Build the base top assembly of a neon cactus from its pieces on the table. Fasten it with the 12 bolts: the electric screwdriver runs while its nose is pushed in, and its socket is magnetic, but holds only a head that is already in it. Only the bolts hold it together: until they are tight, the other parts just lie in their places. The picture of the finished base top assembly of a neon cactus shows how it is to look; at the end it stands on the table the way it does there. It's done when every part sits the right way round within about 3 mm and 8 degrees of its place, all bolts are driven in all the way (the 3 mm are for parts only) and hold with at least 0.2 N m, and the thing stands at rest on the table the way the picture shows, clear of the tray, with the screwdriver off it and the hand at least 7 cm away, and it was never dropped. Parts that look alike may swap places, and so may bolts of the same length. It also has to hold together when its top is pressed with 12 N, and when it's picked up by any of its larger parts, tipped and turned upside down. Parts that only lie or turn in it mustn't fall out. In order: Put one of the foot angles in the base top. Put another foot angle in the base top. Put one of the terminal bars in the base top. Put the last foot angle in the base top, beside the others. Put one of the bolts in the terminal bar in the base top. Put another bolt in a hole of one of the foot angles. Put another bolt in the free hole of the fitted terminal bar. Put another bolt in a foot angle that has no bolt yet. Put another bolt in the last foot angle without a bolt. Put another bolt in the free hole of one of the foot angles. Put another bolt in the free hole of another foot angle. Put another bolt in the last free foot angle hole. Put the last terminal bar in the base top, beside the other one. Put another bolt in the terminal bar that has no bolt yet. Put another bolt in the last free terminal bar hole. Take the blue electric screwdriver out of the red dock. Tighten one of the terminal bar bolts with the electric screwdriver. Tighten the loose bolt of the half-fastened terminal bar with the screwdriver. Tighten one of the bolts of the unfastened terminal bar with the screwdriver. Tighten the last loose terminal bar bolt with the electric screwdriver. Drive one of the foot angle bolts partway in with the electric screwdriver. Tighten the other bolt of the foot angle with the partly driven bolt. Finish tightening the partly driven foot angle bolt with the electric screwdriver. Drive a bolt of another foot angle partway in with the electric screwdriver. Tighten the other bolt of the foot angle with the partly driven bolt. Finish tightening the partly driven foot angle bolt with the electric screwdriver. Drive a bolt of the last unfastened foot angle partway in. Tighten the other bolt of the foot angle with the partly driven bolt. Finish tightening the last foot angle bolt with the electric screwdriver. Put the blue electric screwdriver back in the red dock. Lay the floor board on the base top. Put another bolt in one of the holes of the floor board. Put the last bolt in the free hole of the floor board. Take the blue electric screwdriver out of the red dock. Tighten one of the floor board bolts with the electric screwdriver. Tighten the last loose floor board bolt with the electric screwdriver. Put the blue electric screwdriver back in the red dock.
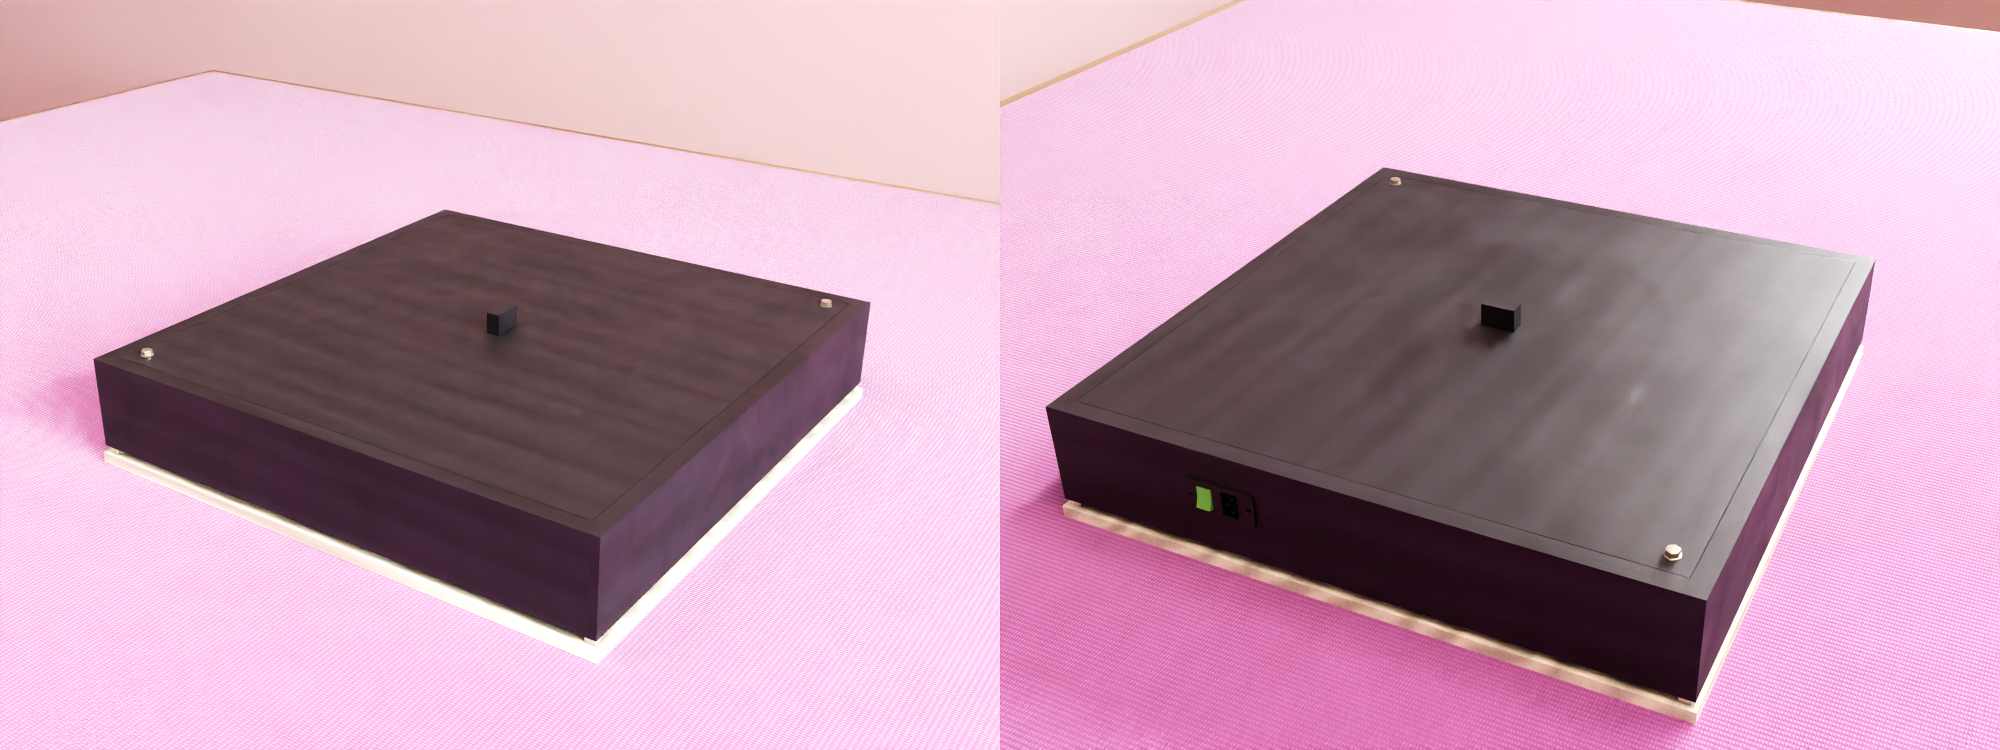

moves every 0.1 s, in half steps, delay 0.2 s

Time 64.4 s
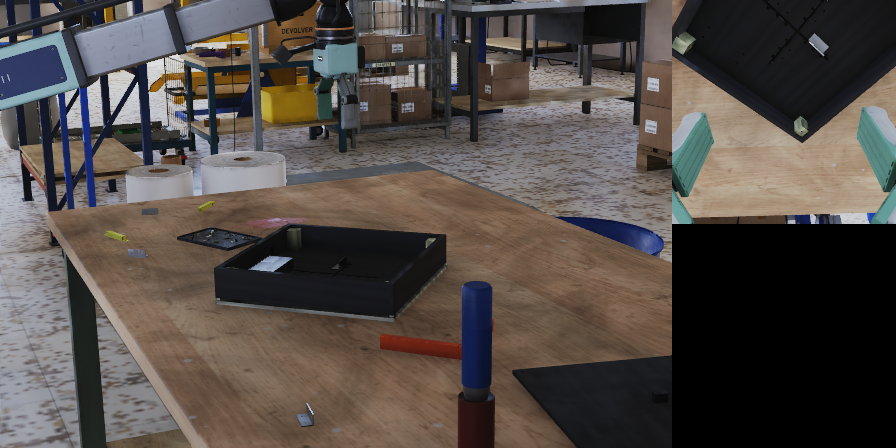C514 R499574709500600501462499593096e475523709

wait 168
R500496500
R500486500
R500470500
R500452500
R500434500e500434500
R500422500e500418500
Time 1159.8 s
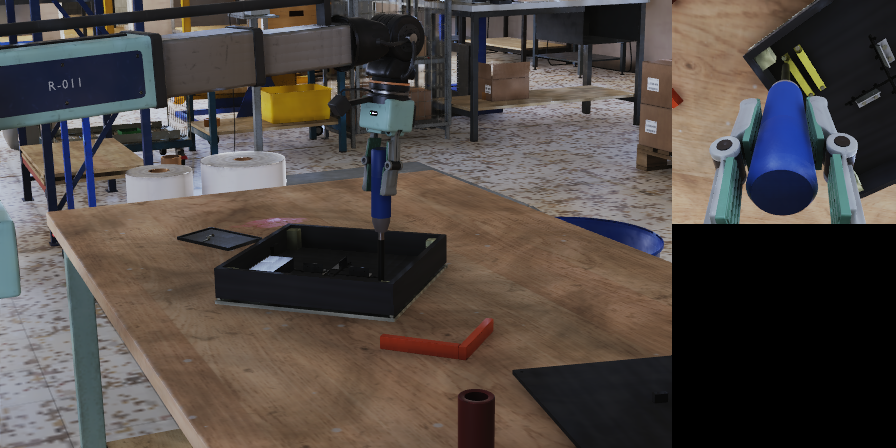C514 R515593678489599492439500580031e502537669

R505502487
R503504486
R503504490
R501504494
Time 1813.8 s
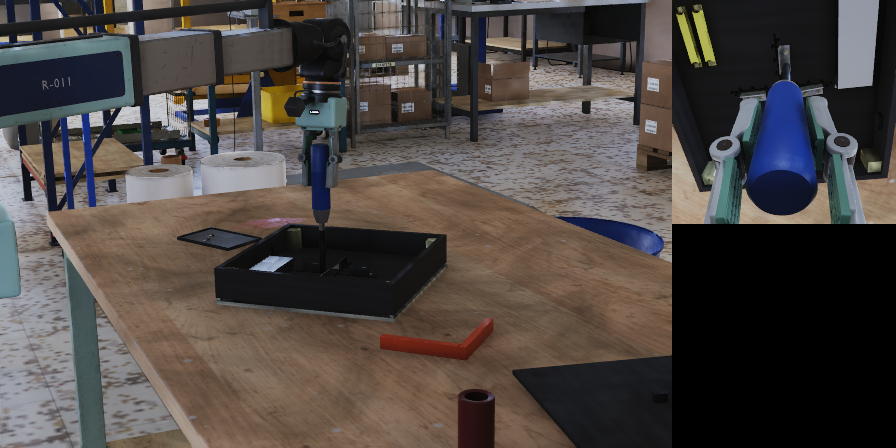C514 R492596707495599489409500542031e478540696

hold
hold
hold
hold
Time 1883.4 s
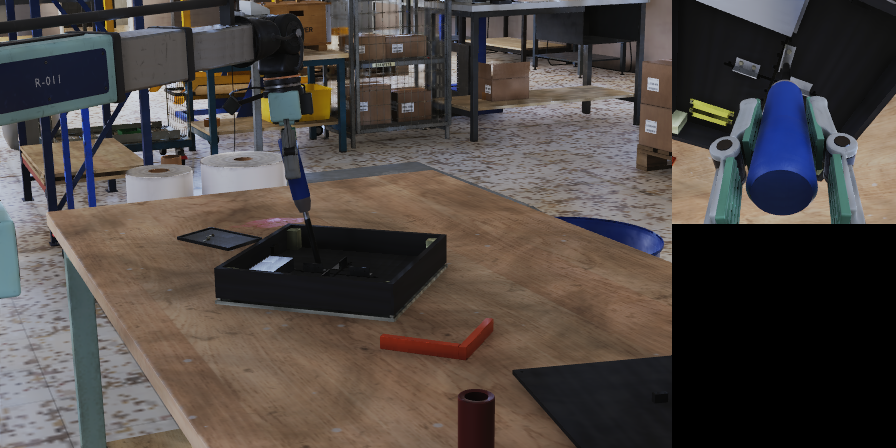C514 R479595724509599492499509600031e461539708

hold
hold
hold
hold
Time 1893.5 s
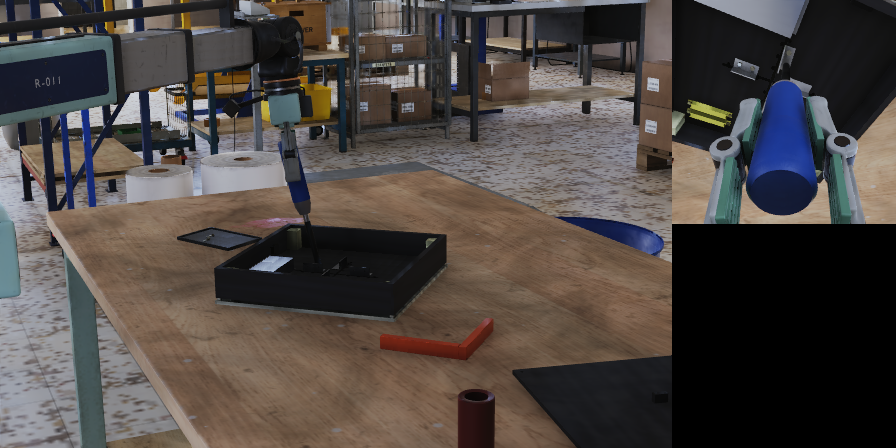C514 R479596724509599492496509600031e460540708

R499500497492468502500
R499498497492468502500
R498498499492468502500
R500498500492468502500
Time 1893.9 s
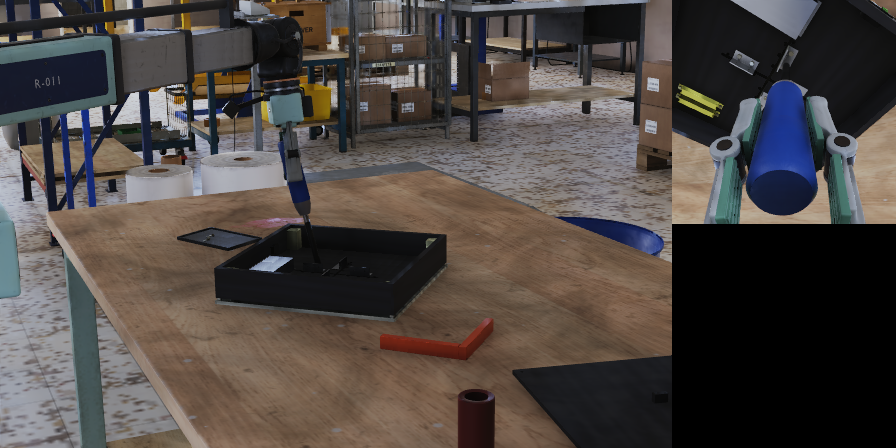C514 R479596724510599489480512597031e460540709

R501500503492472502500
hold
R500500500497490501500
hold
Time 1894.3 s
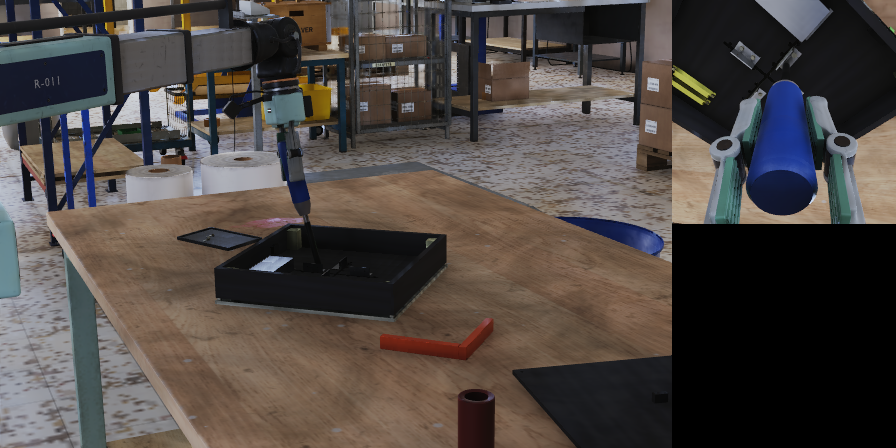C514 R479596724511599487464516592031e460541711

hold
hold
hold
hold
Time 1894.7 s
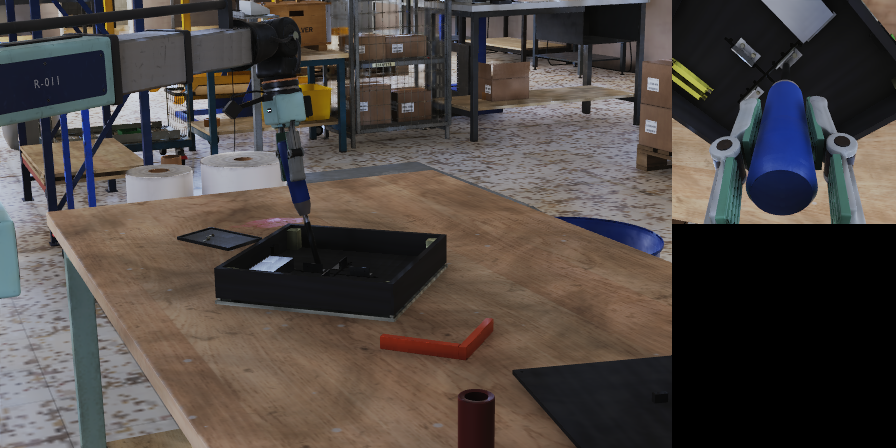C514 R479596724511598486460517590031e460541711

hold
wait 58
R500500500500498500500
R503500499499492502500
R502500501496486502500
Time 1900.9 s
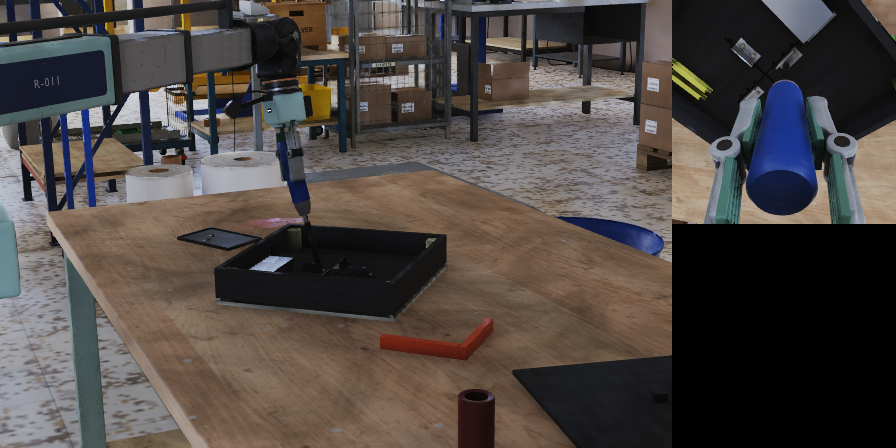C514 R479596724511598486460517590031e460541711

R500500500495480502500
R500500500495476502500
R499500497495474502500
R500500500495476502500
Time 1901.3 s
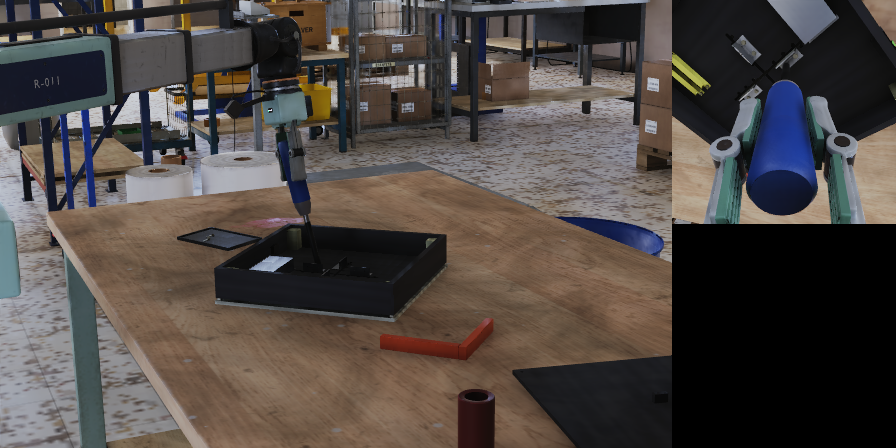C514 R479596724511598485453518586031e460541712

R501498498496482502500
hold
hold
hold
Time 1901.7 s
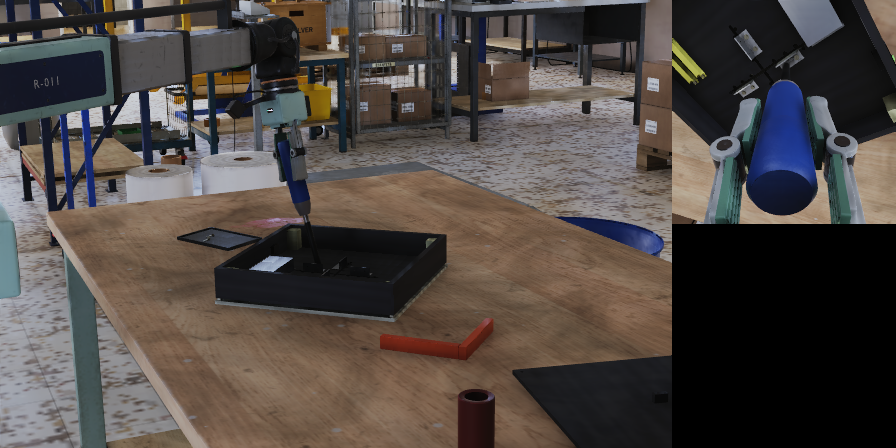C514 R479596723512598484443520580031e459541712

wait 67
R500500500
R506498501500500504500
R513498498502500508500
R518498496503500511500
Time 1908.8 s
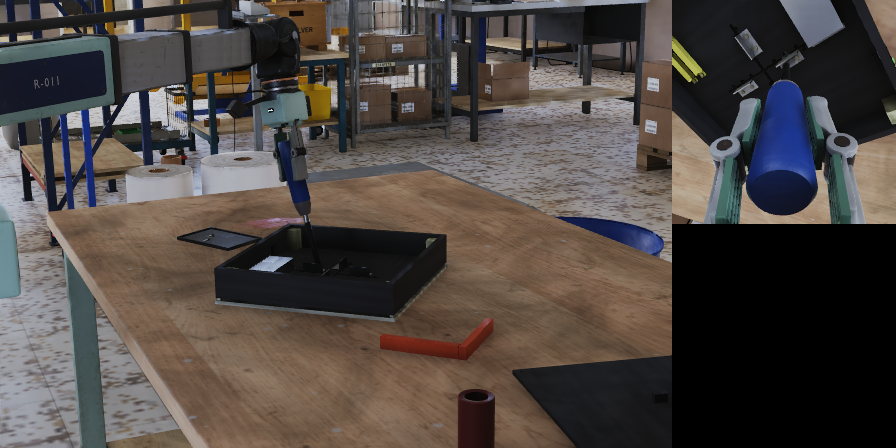C514 R480596723512598484442520579031e459541712

R520498493505500512500
R520498493505500512500
R520500493505500512500
R520500493505500512500
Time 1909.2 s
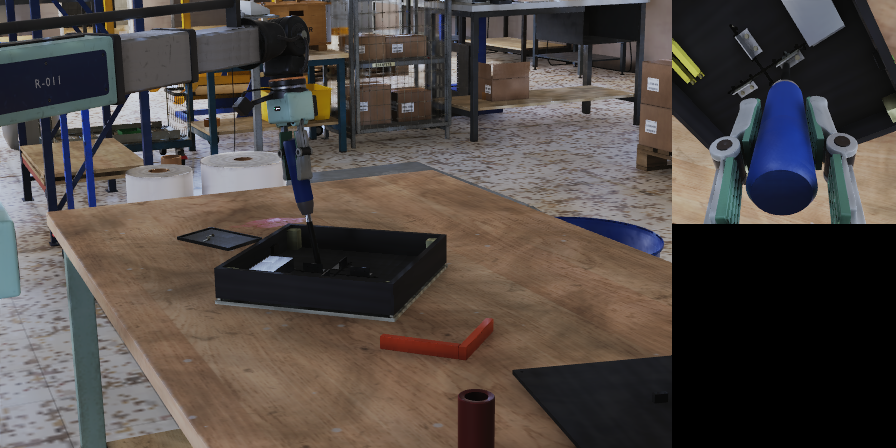C514 R482596723508599485441516579031e464540711

R520500493505500512500
R518500496503500511500
R518500496503500511500
R520500497503500511500
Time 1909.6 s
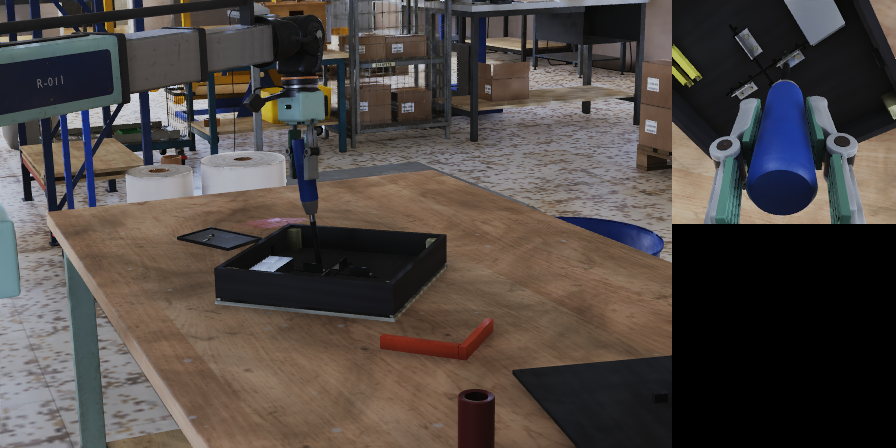C514 R485595722501599488440510580031e470539709

R522500494505500512500
R522500494505500512500
R518500492506500510500
R512500495
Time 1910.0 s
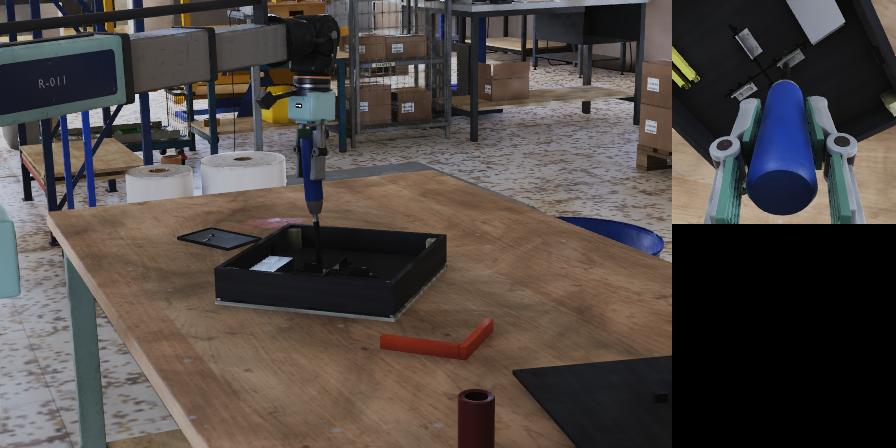C514 R488595721495599489440506580031e475539708

hold
hold
hold
hold
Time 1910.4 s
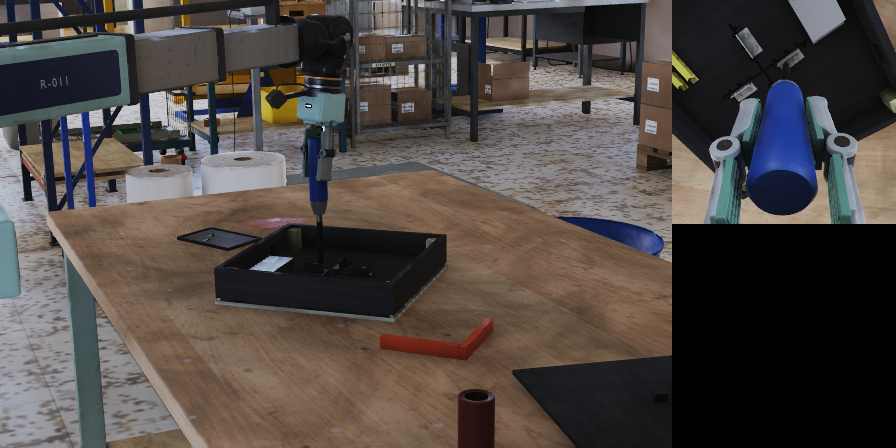C514 R490595720491599492440501580031e480539706

R502500501500500500500
hold
hold
hold
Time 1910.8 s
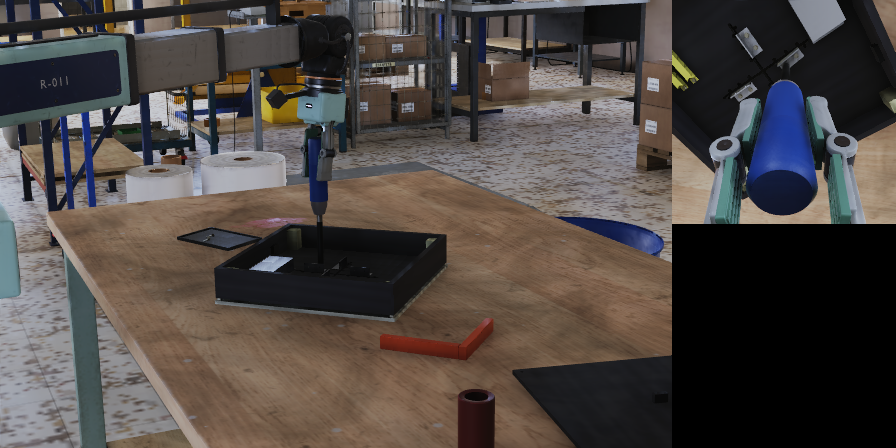C514 R490595720490599492440501580031e480539706

hold
hold
hold
hold
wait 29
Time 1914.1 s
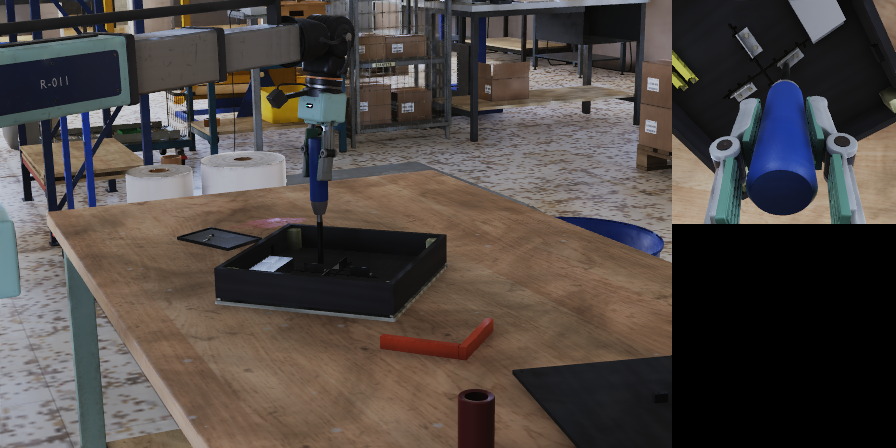C514 R490595720490599491440501580031e480539707

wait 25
R500502500
R500506500
hold
R500508500
hold
hold
R500506500
R500508500
hold
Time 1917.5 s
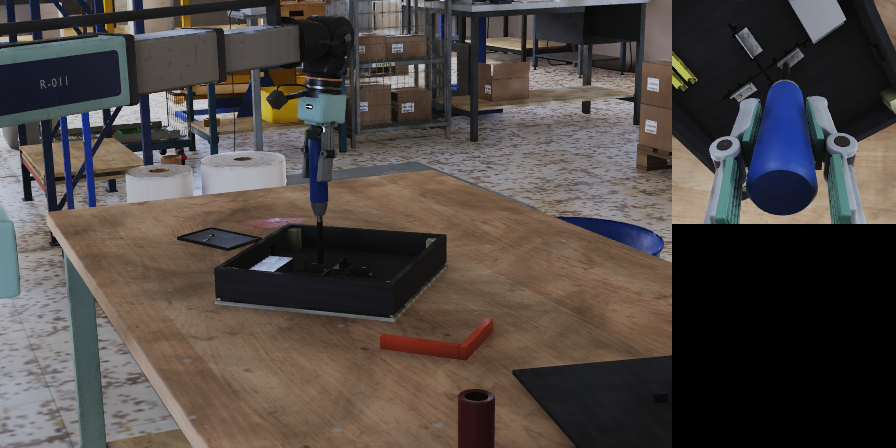C514 R490596720490599491440501580031e480540706

hold
hold
hold
hold
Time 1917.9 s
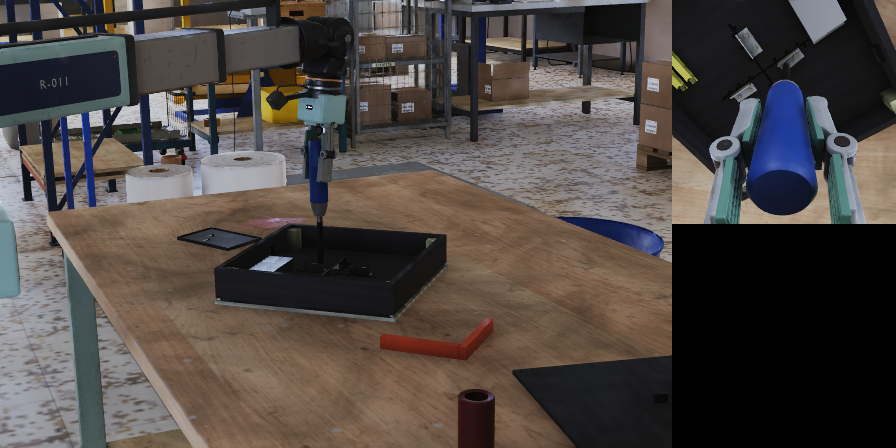C514 R490596720490599492440501580031e480540706

hold
hold
hold
hold
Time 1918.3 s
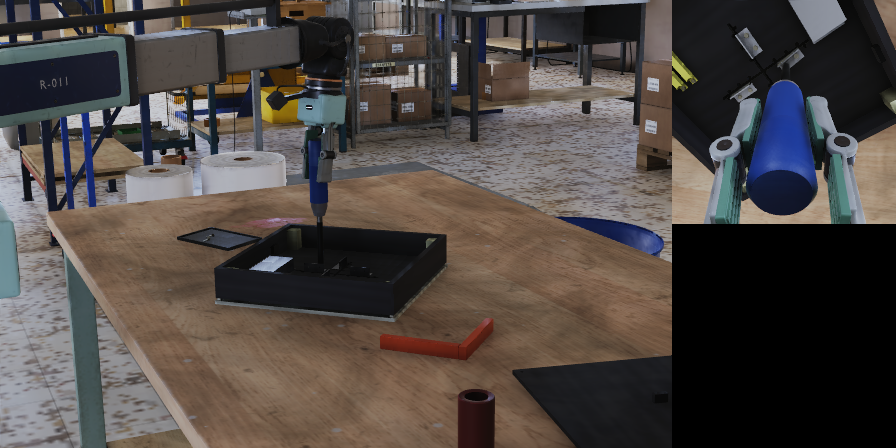C514 R490596720490599492440501580031e480540706

hold
hold
R500508500
hold
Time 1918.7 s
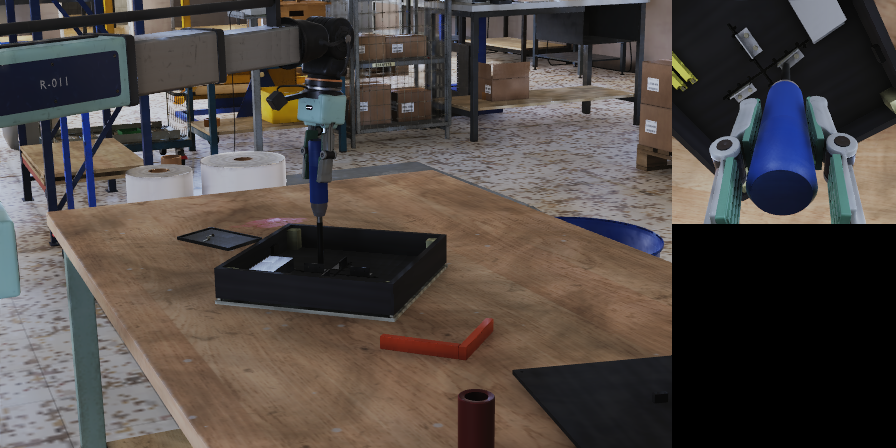C514 R490596720490599492440501580031e480540706

hold
hold
hold
hold
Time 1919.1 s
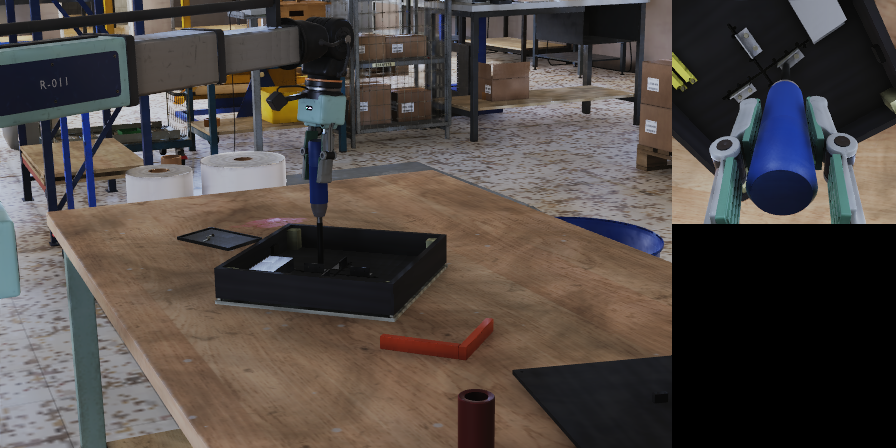C514 R490596720490599492440501580031e480540706

hold
hold
hold
hold
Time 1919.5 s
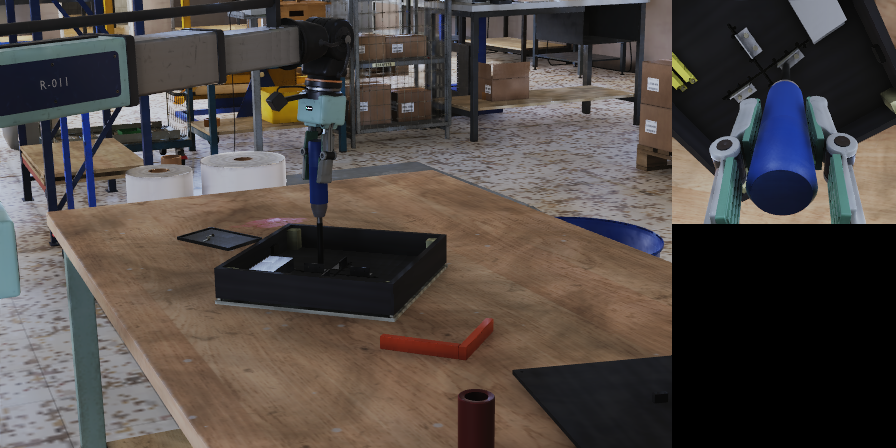C514 R490596720490599492440501580031e480540706

hold
R502504501
R502500501
R502496501
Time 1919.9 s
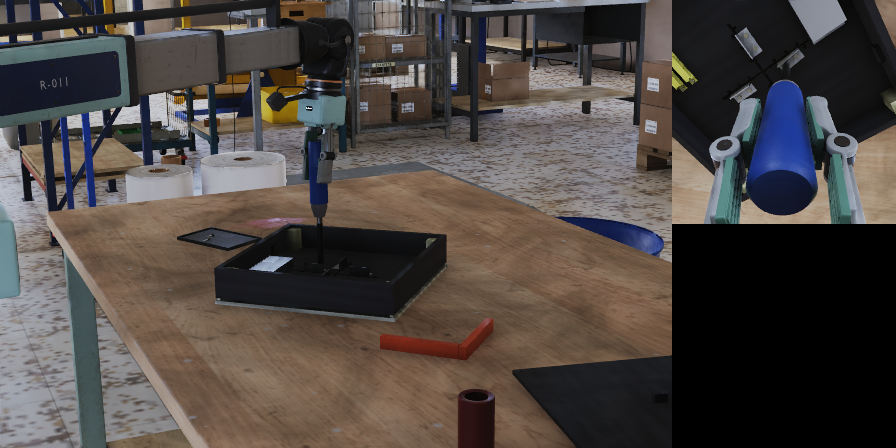C514 R490596720490599492440501580031e480540706

R500492500
R500490500
R500486500
R500484500
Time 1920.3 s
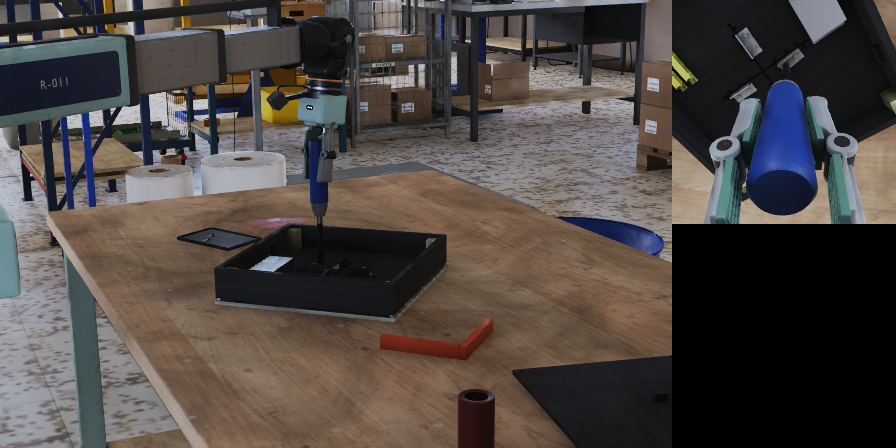C514 R490596720490599491440501580031e480540707

hold
hold
hold
hold
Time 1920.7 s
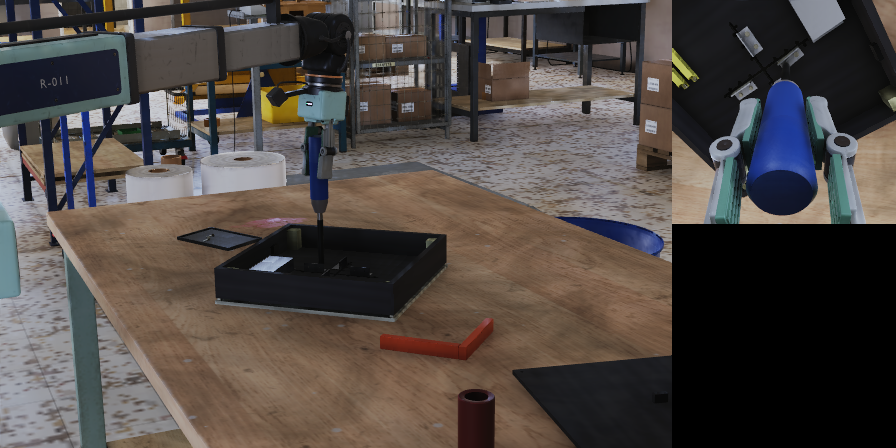C514 R490594720490599492440501580031e480538706

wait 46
R500494500
R503490502
R504486505
R506484506
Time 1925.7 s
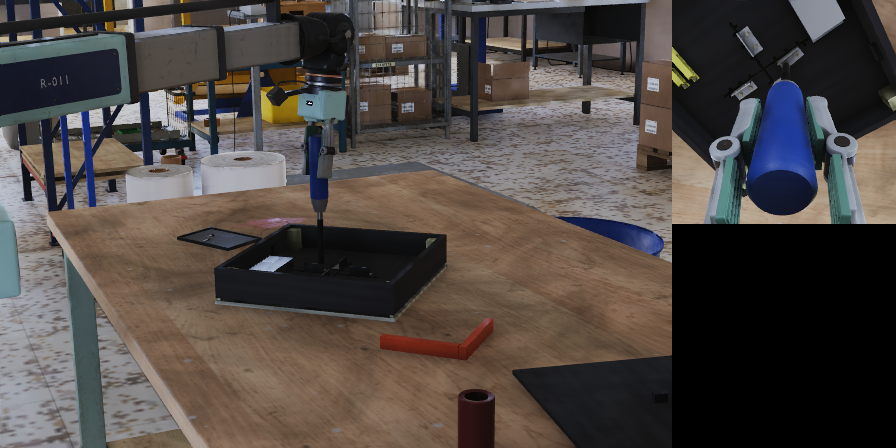C514 R490594720490599492440501580031e480538706

R506488506
hold
hold
hold
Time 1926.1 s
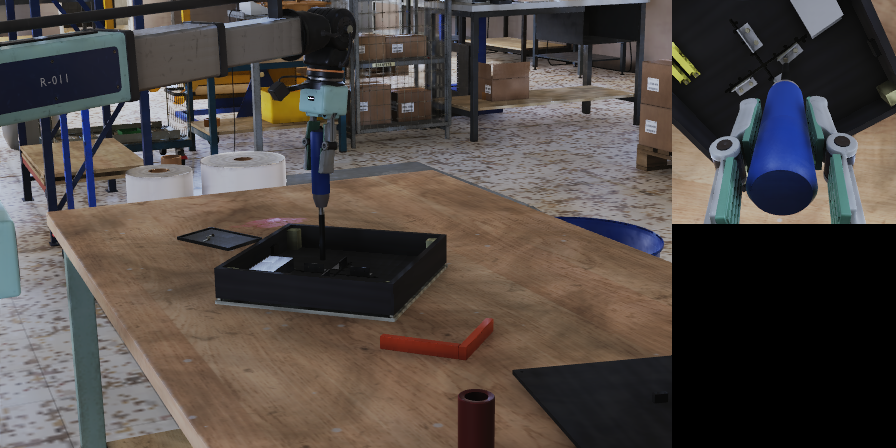C514 R491592721490599492440501580031e481537707

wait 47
R498496499
R490496497
R482494492
R468494487
R460496485
